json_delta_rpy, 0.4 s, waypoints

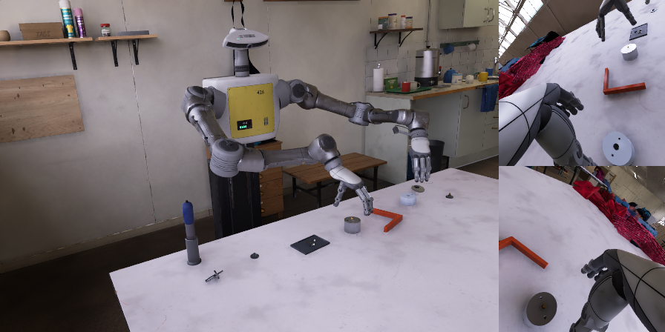R 630 108 875, 1 0 -100, 94 34 1, 104, tips 9 -10 133, 25 112 135, 6 113 135, -11 113 131. L 569 496 893, -1 0 -100, -79 62 0, 91, tips 10 3 134, 25 -105 135, 6 -105 136, -11 -106 131. Base. Camera 1575 -760 1427, -85 43 -29, 47 88 -7

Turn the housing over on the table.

{"right": {"position": {"x": 0.1, "y": -0.4, "z": 0.0}, "thumb": {"thumb_x": 0.0, "thumb_y": 0.1, "thumb_z": 0.0}, "index": {"index_x": 0.1, "index_y": -0.1, "index_z": 0.0}, "middle": {"middle_x": 0.1, "middle_y": -0.1, "middle_z": 0.0}, "ring": {"ring_x": 0.0, "ring_y": -0.2, "ring_z": 0.1}}, "left": {"position": {"x": 2.4, "y": 4.2, "z": -24.6}, "rotation": {"roll": 0.1, "pitch": -0.4, "yaw": -1.8}, "thumb": {"thumb_x": 0.0, "thumb_y": 0.2, "thumb_z": 0.6}, "index": {"index_x": 0.0, "index_y": -0.7, "index_z": 0.3}, "middle": {"middle_x": 0.0, "middle_y": -0.2, "middle_z": 0.2}, "ring": {"ring_x": 0.0, "ring_y": -0.4, "ring_z": 0.0}}, "base": {"forward": -0.1, "left": 0.0, "turn_left": 0.0}}
